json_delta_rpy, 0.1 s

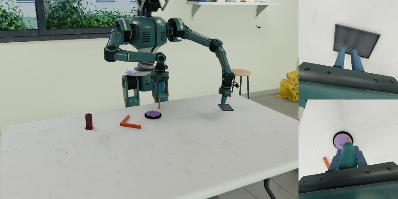R 411 -92 935, 0 0 -100, 63 77 0, 33. L 461 391 791, -11 -1 -99, 92 -38 -9, 18. Base. Camera 1942 -875 1491, -85 40 -34, 42 91 1

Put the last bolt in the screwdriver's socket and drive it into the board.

{"right": {"grip": 0.14}, "left": {"position": {"x": 0.5, "y": 0.3, "z": -0.4}, "rotation": {"roll": 0.5, "pitch": -1.3, "yaw": 5.5}}}
